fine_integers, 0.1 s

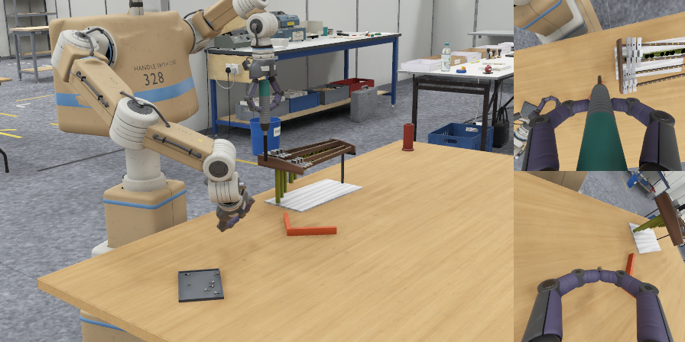R 374 -132 68, -24 76 -60, 52 63 58, 0, tips 0 -7 130, 0 7 130. L 353 94 302, 0 0 -100, 42 91 0, 24, tips 0 22 130, 0 -19 130. Base. Camera 1088 -1554 640, -40 87 -27, 91 41 -3
37424,-13158,6833,-5502,-24025,-10570,0,0,-654,12960,0,676,13030,35306,9403,30208,6798,30655,-23,2366,0,2159,13002,0,-1867,13015,0,0,0

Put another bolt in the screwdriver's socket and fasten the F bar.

37201,-10786,7344,-6548,-22842,-11531,2,0,-179,12663,0,-309,12413,35325,9417,30281,6796,30656,-6,890,0,840,12328,0,195,11796,1,-5,-3
